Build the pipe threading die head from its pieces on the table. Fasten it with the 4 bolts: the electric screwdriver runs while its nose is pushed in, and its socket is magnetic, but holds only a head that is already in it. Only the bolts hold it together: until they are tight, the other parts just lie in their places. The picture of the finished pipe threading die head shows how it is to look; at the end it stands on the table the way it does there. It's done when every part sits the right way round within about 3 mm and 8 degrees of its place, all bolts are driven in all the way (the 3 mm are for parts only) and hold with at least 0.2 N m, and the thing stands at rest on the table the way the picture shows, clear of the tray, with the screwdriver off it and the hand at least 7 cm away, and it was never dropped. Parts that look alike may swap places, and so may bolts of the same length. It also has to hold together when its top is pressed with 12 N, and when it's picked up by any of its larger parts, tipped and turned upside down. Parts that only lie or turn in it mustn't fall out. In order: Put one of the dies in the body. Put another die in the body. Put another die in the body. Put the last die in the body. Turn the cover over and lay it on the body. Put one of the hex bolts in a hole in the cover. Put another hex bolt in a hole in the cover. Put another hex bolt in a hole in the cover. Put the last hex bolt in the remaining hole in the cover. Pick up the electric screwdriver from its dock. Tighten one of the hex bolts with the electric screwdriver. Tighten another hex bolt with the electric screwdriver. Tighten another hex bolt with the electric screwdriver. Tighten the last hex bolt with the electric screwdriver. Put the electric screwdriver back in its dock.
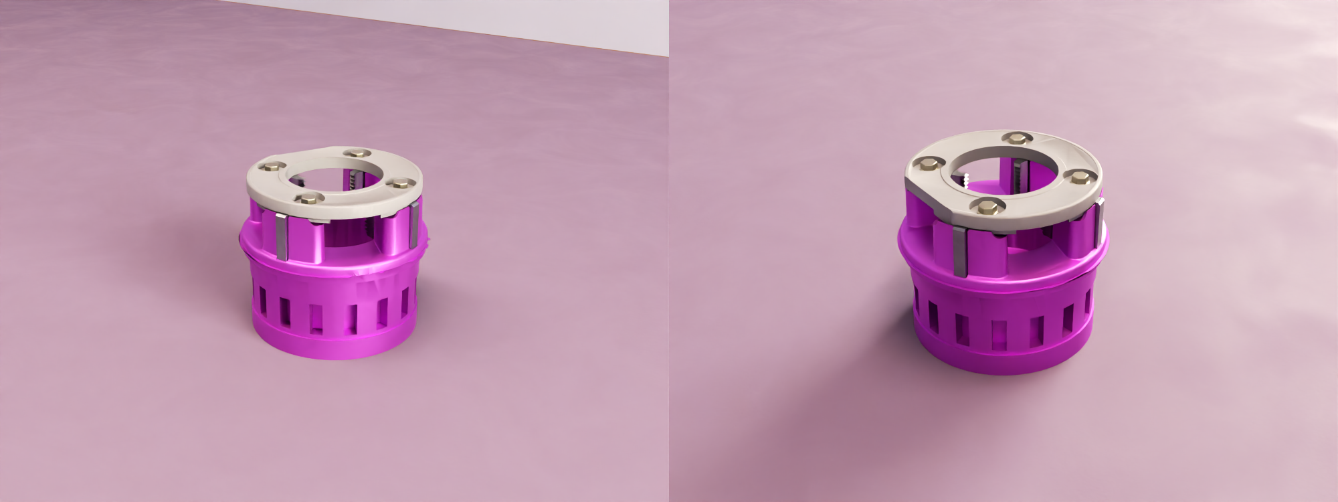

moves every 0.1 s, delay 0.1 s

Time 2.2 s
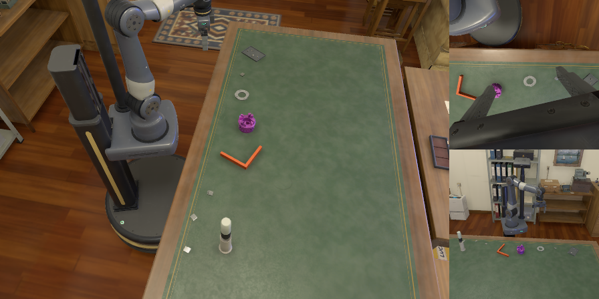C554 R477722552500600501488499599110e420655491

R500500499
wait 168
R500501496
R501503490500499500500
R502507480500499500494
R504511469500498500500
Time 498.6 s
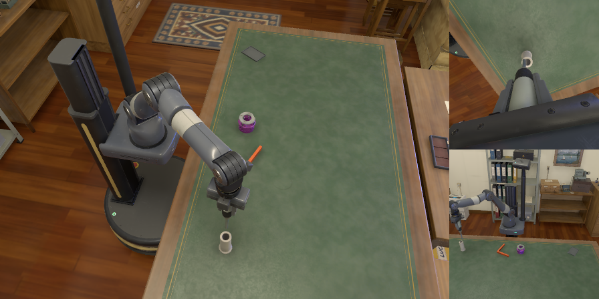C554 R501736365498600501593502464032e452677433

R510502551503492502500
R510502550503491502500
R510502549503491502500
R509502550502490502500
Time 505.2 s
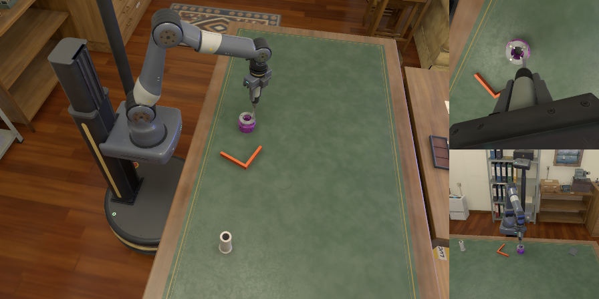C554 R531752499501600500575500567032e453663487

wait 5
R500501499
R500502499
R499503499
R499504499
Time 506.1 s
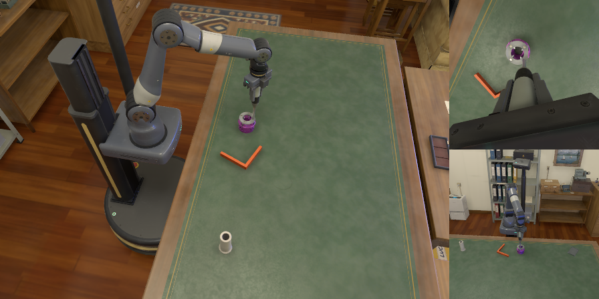C554 R531752499500600500575500567032e453663487

hold
hold
R499504500
hold
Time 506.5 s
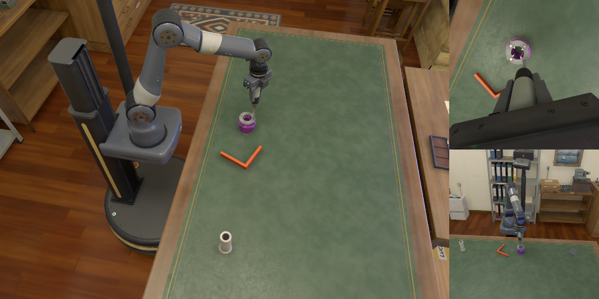C554 R531753499501600499575500567032e453663487

R500504500
hold
R500503499
hold
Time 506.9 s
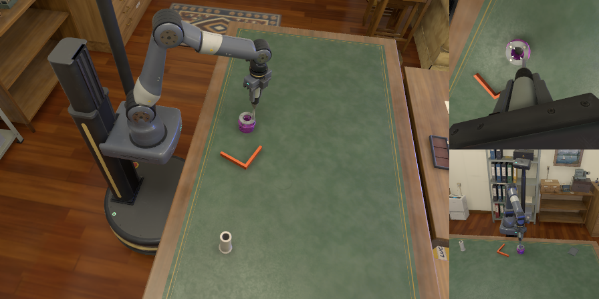C554 R531753499500600500575500567032e453663487

R500504499
hold
hold
R500504500
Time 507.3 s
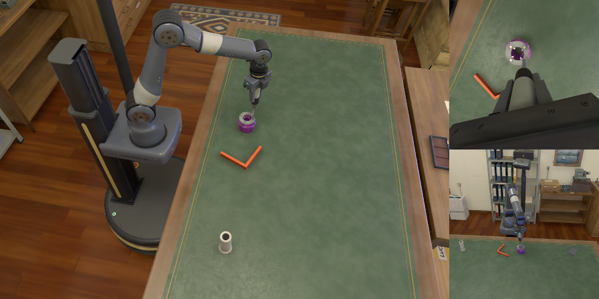C554 R531754499500600500575500567032e454663487

hold
hold
R499504499
hold
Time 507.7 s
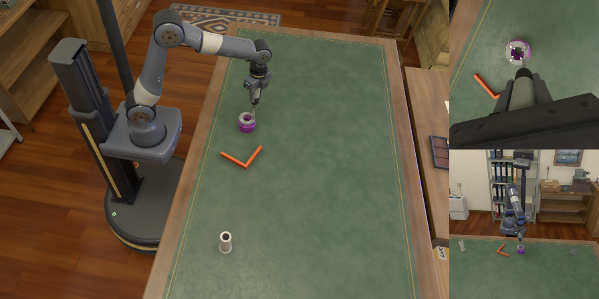C554 R531754499500600499574500567032e454663487

R500504499
hold
R500505499
hold
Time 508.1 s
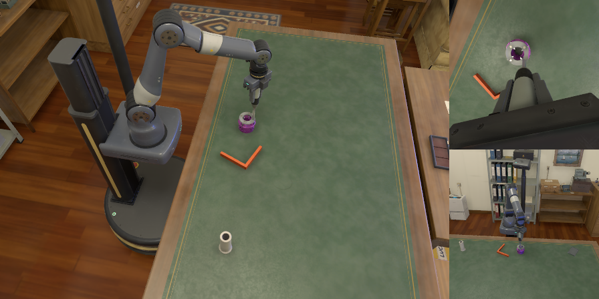C554 R531754499500600500574500567032e454663487

hold
hold
hold
hold
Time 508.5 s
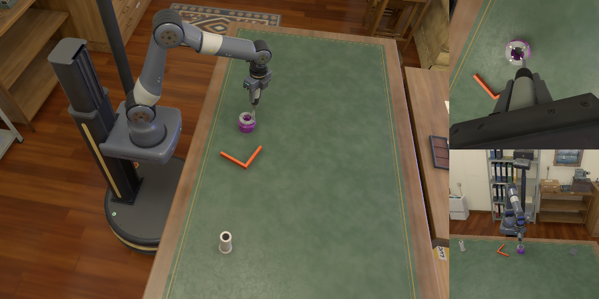C554 R531754499500600500575500567032e454663487

hold
hold
hold
R500505500
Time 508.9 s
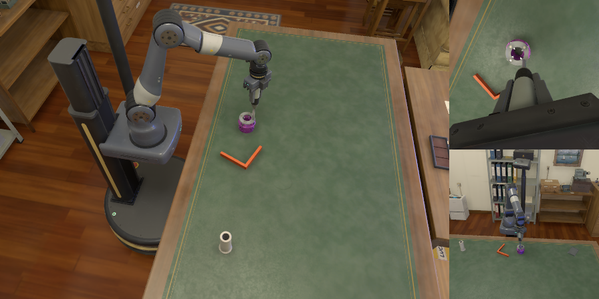C554 R531754499500600500575500567032e454663487

hold
hold
hold
hold
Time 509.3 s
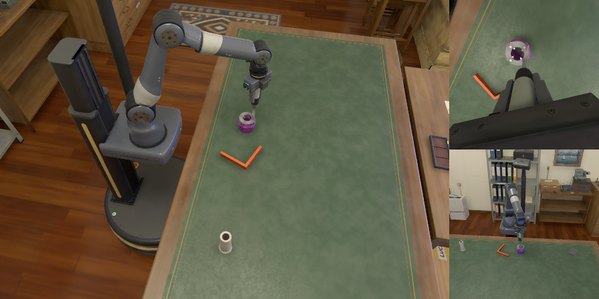C554 R531755499500600500574500567032e454663487

hold
hold
R500505499
hold
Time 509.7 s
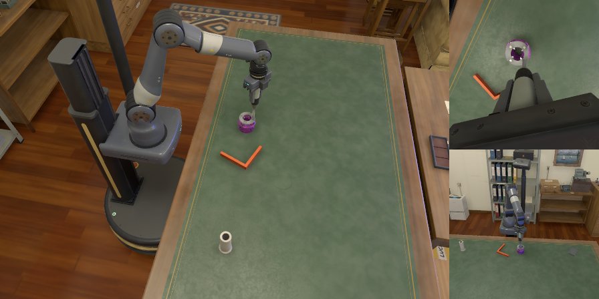C554 R531755499500600500574500567032e454663487

hold
hold
hold
hold
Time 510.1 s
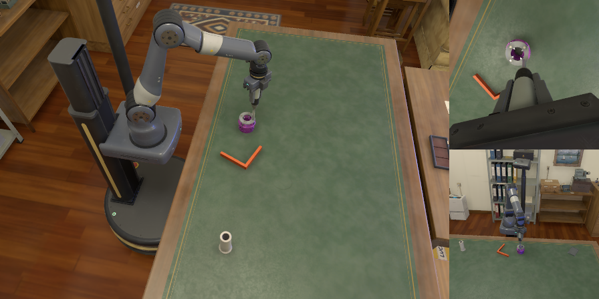C554 R531755499500600500575500567032e454663487

hold
hold
hold
hold
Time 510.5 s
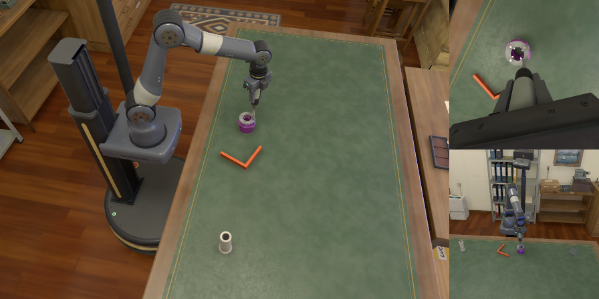C554 R531755499500600500574500567032e454663487

hold
hold
hold
R500505499
hold
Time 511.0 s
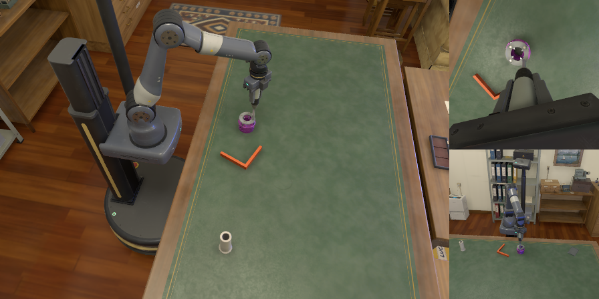C554 R531755499500600500574500567032e454663487

hold
hold
hold
hold
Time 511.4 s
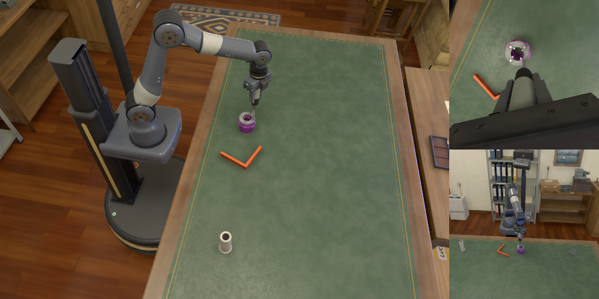C554 R531755499500600500574500567032e454663487

hold
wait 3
R500504500
R499502499
R499499499
